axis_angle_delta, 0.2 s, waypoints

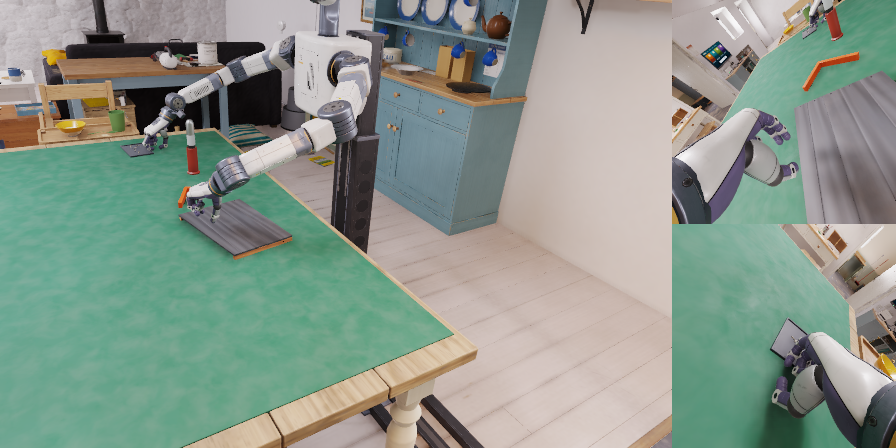R 580 -494 1, 1 -1 -100, 99 13 1, 8, tips 18 32 106, 17 65 108, 7 44 74, -10 40 66, -21 39 59. L 628 331 82, 3 -17 -98, -44 88 -17, 36, tips 15 -21 125, 23 -72 125, 6 -73 126, -10 -40 66, -21 -39 60. Base. Camera 994 1580 733, -49 -74 -46, -85 52 6

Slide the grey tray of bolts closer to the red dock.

right position: 0.3 -0.5 0.8; rotation: -0.03 1.00 -0.03 0.1; gripper: 0.9; index: 0.0 0.0 0.1; middle: 0.0 0.0 0.0; little: 0.0 0.0 0.1
left position: 0.0 0.0 0.0; gripper: 3.6; thumb: 0.0 0.0 0.0; middle: 0.0 0.0 0.0; ring: 0.0 0.0 0.0; little: 0.0 0.0 0.0
base: 0.0 0.0 0.0
